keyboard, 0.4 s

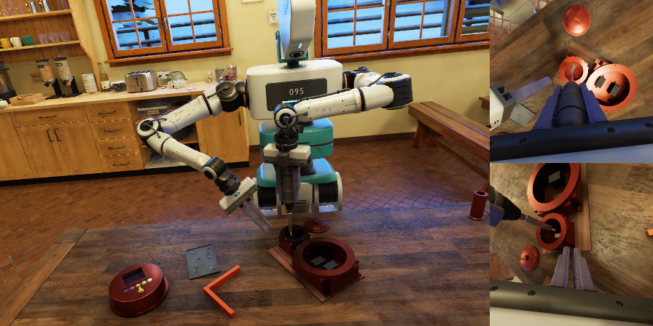R 9 631 906, 57 80 -18, -81 51 -29, 8. L 86 510 880, 0 100 -1, 91 0 -42, 36. Base. Camera 718, -4 40 92, 100 10 0

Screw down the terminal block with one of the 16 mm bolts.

R> a83 f18 s7 i14 e19 j12 L> a2 f27 s1 x36
